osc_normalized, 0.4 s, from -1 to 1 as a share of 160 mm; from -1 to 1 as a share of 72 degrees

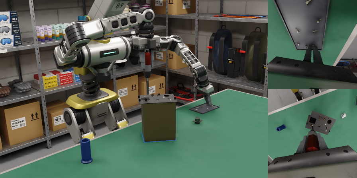R 421 -32 1110, 0 0 -100, 9 100 0, 33. L 357 510 778, 10 31 -95, -95 31 0, 8. Base. Camera 1397 -947 1420, -73 62 -30, 66 75 -4

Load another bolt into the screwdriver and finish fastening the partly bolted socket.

[0.000, 0.000, 0.000, 0.000, 0.000, 0.000, 0.58, 0.001, -0.001, -0.004, 0.000, 0.000, 0.000, 1.00, 0.000, 0.000, 0.000]
